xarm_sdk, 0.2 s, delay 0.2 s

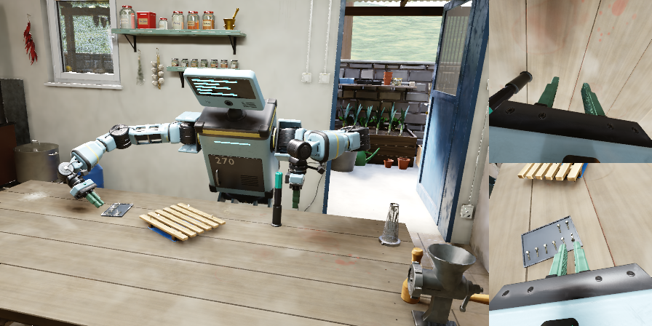R 412 -548 47, 0 76 -65, 100 0 0, 14. L 449 332 172, 0 0 -100, 100 0 0, 44. Base. Camera 1818 453 691, -94 -22 -26, -24 97 3
right.set_servo_cartesian([412.1, -548.2, 47.4, -179.9, -49.7, 90.1])
right.set_gripper_position(110)
left.set_servo_cartesian([448.7, 331.9, 171.8, -179.8, -0.2, 89.9])
left.set_gripper_position(338)
base.move(0.0, 0.0, 0.0)

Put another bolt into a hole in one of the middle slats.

right.set_servo_cartesian([412.8, -541.6, 44.2, -179.9, -49.7, 89.1])
right.set_gripper_position(122)
left.set_servo_cartesian([448.6, 331.7, 171.9, -179.8, -0.2, 89.9])
base.move(0.0, -0.1, 0.0)
